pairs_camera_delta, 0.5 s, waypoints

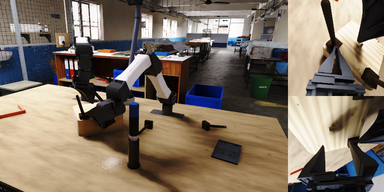R -269 24 999, -11 99 3, 52 9 -85, 74. L -252 75 908, -71 36 61, 51 -33 79, 6. Camera 1220, 2 -95 -30

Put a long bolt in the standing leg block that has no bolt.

R: rotation rx=+0.0 ry=+0.1 rz=+0.0 | L: position x=+0 y=+1 z=+0 rotation rx=-0.6 ry=+0.1 rz=+0.0 grip=+15
